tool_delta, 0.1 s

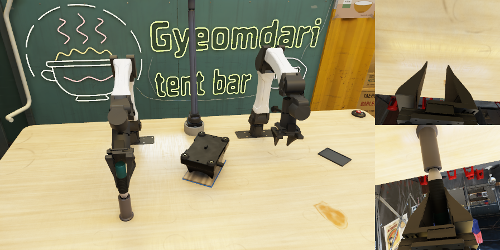R -200 621 716, 9 59 -80, 99 0 11, 31. L 377 640 986, -1 99 -16, 100 0 -3, 45. Camera 761, 0 49 87, 100 -1 0

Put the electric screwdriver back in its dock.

R502500503500501500489 L500500500500500500500
